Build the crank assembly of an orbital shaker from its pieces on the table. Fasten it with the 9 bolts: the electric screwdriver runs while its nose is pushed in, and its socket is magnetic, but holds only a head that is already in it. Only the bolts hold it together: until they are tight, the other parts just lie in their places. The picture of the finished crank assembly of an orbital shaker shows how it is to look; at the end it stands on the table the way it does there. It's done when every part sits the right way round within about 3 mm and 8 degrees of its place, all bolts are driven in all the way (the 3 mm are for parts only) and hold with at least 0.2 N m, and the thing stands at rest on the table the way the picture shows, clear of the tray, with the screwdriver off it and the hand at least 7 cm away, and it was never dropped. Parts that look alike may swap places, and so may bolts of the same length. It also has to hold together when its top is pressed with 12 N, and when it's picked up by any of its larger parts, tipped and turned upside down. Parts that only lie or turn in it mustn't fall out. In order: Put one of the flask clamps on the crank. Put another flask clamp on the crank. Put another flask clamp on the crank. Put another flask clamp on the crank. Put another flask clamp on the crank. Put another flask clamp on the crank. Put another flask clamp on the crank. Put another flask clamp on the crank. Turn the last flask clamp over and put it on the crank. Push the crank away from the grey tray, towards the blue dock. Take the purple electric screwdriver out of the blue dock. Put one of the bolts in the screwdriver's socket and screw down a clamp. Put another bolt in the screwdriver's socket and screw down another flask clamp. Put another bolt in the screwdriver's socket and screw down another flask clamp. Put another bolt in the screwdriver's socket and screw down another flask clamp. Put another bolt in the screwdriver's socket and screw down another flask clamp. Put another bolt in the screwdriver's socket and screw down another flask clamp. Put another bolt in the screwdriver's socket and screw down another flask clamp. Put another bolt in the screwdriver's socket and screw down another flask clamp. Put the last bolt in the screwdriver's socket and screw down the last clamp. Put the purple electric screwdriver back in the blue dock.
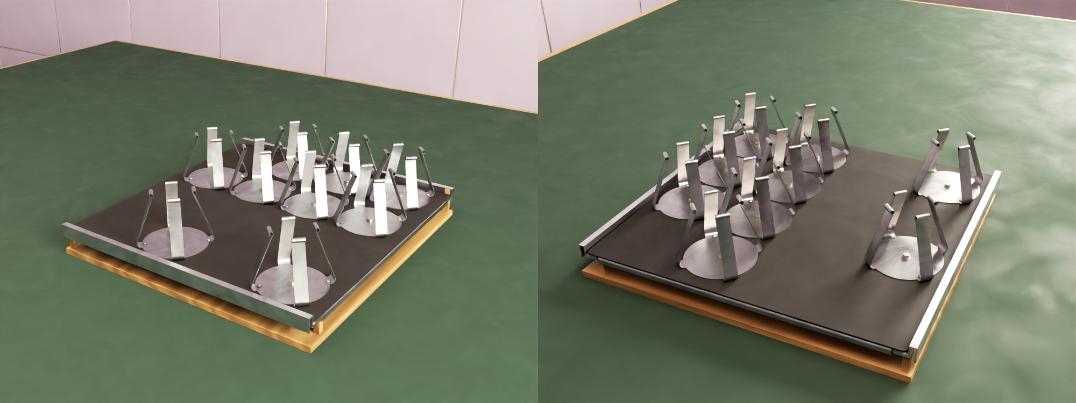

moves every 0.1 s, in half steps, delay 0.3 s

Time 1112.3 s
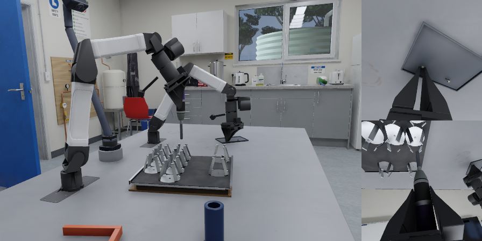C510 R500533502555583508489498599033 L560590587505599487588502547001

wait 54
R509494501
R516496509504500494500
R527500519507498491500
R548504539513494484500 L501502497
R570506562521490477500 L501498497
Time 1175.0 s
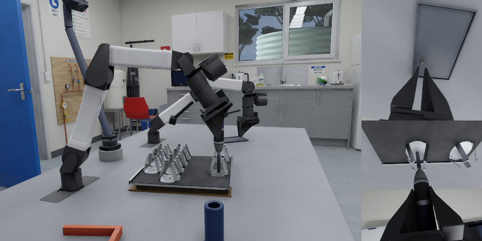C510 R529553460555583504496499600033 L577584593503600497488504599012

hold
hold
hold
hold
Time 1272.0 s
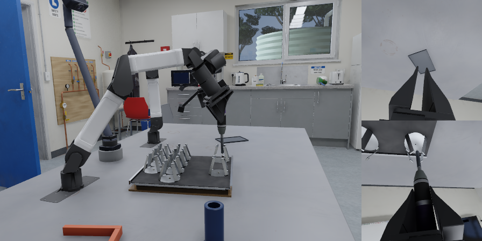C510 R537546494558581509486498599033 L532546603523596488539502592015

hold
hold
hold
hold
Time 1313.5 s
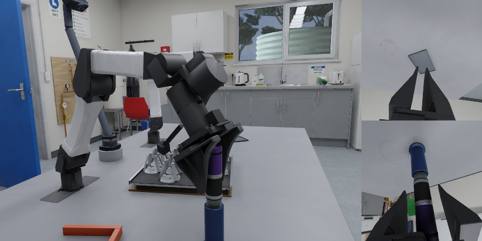C510 R515558377545582465561500580066 L531546603523596488540502592015

R494484507499500496500
R486480512499498496500
R468476523502498499500
R455476533503498501500
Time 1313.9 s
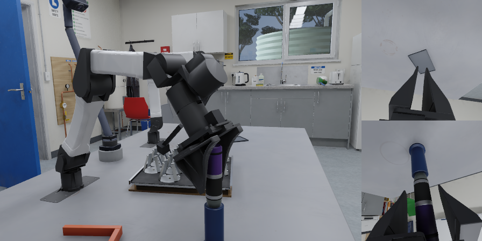C510 R514558377545582465561500579066 L531546603523596488540502592015

R449478540503498503500
R448484542
R457488537503496503500
R466490529
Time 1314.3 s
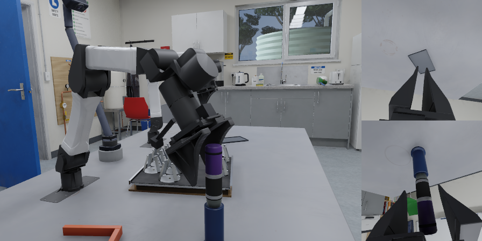C510 R510555380545582466561500579066 L531546603523596488540502592015

hold
R489496511
R494498507503498501500
hold
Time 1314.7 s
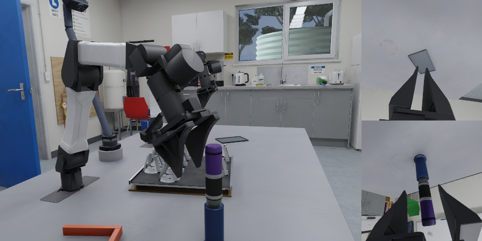C510 R503553385544583467561500580066 L531546603523596488540502592015

hold
R498498505
hold
hold
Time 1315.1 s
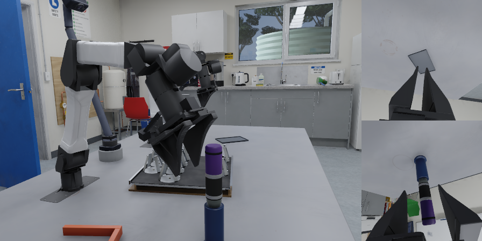C510 R503553386544583467560500580066 L531546603523596488540502592015

hold
hold
hold
hold
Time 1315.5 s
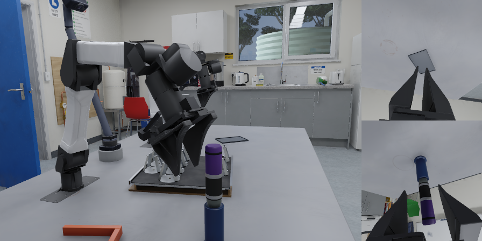C510 R503553386544584467560500580066 L531546603523596488540502592015

hold
hold
hold
hold
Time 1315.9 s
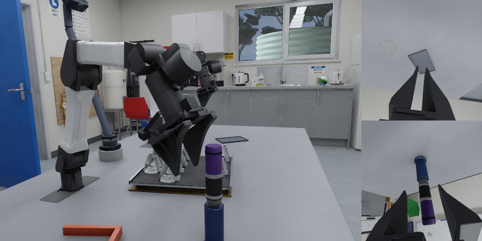C510 R503553386544584467560500580066 L531546603523596488540502592015

done
